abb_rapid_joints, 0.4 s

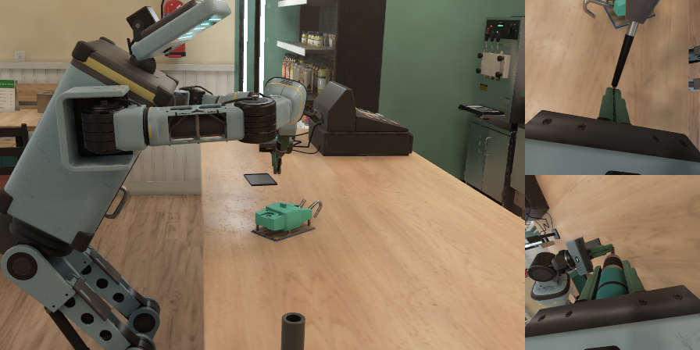R joints 123 2 -86 75 -78 56 -109, 528 185 218, 3 64 -77, 0 -77 -64, 36. L joints 102 64 -77 91 116 -72 110, 525 302 97, 0 -59 -81, -100 0 0, 2. Torso joints 365. Base. Camera 290 -1569 578, 10 96 -26, 100 -9 2
T_ROB_R: MoveAbsJ [122.6,1.6,-85.9,74.6,-77.6,56.3,-109.1], vmax, fine, tool0;
T_ROB_R: g_MoveTo 36.2;
T_ROB_L: MoveAbsJ [101.7,63.5,-77.1,91.0,115.8,-71.9,110.1], vmax, fine, tool0;
T_ROB_L: g_MoveTo 1.7;
Set_torso [365.2];
Set_base [0.0,0.0,0.0];

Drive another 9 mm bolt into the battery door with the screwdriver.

T_ROB_R: MoveAbsJ [122.4,1.2,-86.3,74.6,-78.2,55.7,-108.6], vmax, fine, tool0;
T_ROB_R: g_MoveTo 0.0;
T_ROB_L: MoveAbsJ [101.7,63.5,-76.9,91.2,116.3,-71.8,110.1], vmax, fine, tool0;
T_ROB_L: g_MoveTo 0.0;
